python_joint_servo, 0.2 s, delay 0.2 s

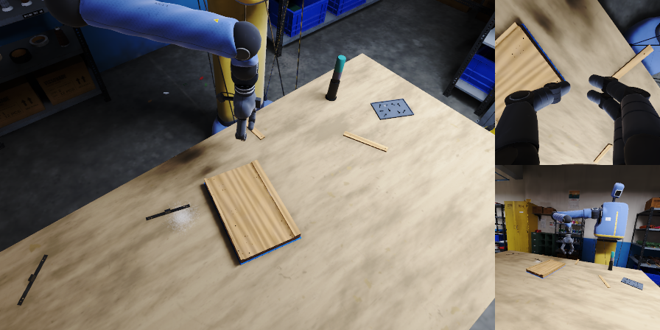R joints 58 76 -73 124 -82 -15 5, 515 -475 129, 1 0 -100, -65 76 -1, 30, tips 0 -24 171, 15 29 175, -15 29 175. Torso joints 791. Base. Camera 1110 -936 954, -47 37 -80, 62 79 1
arm.servo_j([1.006, 1.328, -1.273, 2.172, -1.433, -0.264, 0.096])
arm.gripper.move(0.030)
arm.move_thumb(0.000, -0.024, 0.171)
arm.move_index(0.015, 0.029, 0.175)
arm.move_middle(-0.015, 0.029, 0.175)
torso.move(0.791)
base.move(0.000, 0.000, 0.000)

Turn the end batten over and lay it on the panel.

arm.servo_j([1.073, 1.307, -1.423, 2.312, -1.409, -0.327, 0.614])
arm.gripper.move(0.018)
arm.move_thumb(0.000, -0.018, 0.167)
arm.move_index(0.015, 0.022, 0.170)
arm.move_middle(-0.015, 0.022, 0.170)
torso.move(0.792)
